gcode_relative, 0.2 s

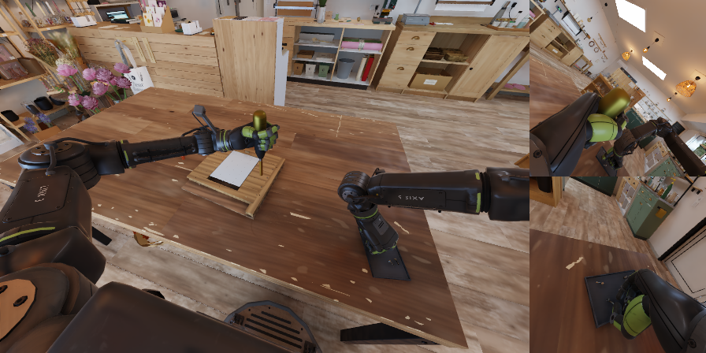R 412 -219 11, 14 -9 -99, -53 -85 0, 0, tips 17 37 106, 18 57 108, 7 44 74, -10 41 66, -21 40 59. L 471 102 267, -44 -90 8, -89 42 -18, 0, tips 36 -65 102, 20 -35 72, 5 -33 72, -9 -29 69, -21 -28 67. Base. Head 17 47. Camera 100 24 536, 65 20 -73, 29 -96 0

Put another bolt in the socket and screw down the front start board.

T1 G91 G1 X3.5 Y-2.2 Z-6.5 A-0.2 B0.0 C-0.6 S0.0
T2 G91 G1 X0.0 Y0.0 Z0.0 A0.0 B0.0 C0.0 S0.5
